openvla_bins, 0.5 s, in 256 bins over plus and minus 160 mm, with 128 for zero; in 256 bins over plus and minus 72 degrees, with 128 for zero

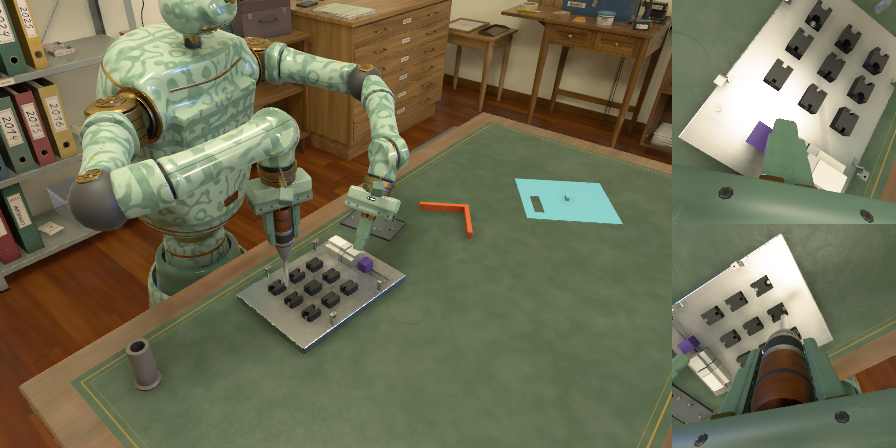R -101 19 984, 1 83 56, -88 27 -38, 38. L 52 46 1147, -30 95 12, -90 -32 28, 0. Base. Camera 775, -1 -82 -57

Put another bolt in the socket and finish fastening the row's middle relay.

128 128 128 128 128 128 64 152 87 205 166 96 96 0 128 128 128
